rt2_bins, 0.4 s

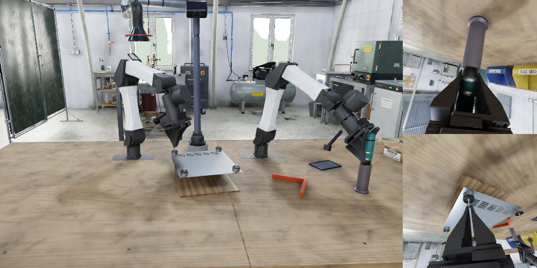R 253 -99 124, 24 27 -93, -75 66 0, 6. L 446 576 122, 68 38 -62, -49 87 0, 33. Camera 1451 -45 502, -96 4 -27, 4 100 0

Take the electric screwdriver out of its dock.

0 128 128 126 128 128 127 255 128 128 128 128 128 128 177
